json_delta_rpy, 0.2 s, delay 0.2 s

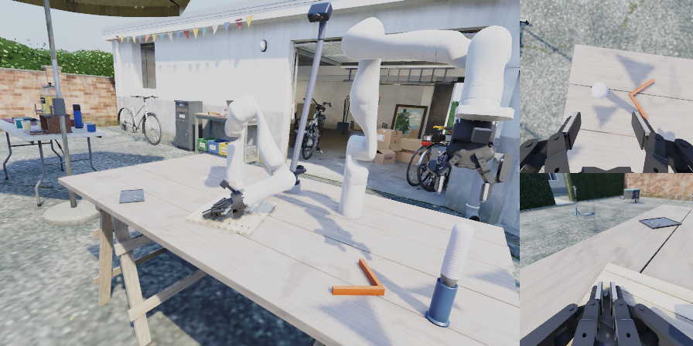R 519 -41 33, 61 -66 -43, -73 -68 0, 10. L 460 672 297, 34 5 -94, 14 -99 0, 71. Camera 1170 656 466, -78 -57 -27, -60 80 6

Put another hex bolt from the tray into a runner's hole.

{"right": {"position": {"x": 0.0, "y": -0.1, "z": 7.0}}}
